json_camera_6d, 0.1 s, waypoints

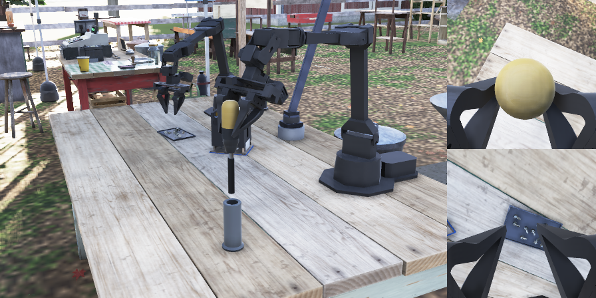R -197 -144 1771, -1 96 28, -83 -17 53, 41. L 12 -38 940, -37 93 -8, -70 -22 68, 35. Camera 525, -2 -95 -31
{"right": {"position": [-0.197, -0.144, 1.771], "rotation": [-0.559, 0.224, -0.799, -0.829, -0.168, 0.533], "gripper": 0.041}, "left": {"position": [0.012, -0.038, 0.940], "rotation": [-0.617, -0.305, -0.725, -0.695, -0.220, 0.684], "gripper": 0.035}}

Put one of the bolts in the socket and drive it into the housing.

{"right": {"position": [-0.203, -0.143, 1.785], "rotation": [-0.681, 0.201, -0.705, -0.732, -0.203, 0.650], "gripper": 0.041}, "left": {"position": [0.013, -0.037, 0.940], "rotation": [-0.626, -0.299, -0.720, -0.689, -0.220, 0.691], "gripper": 0.025}}
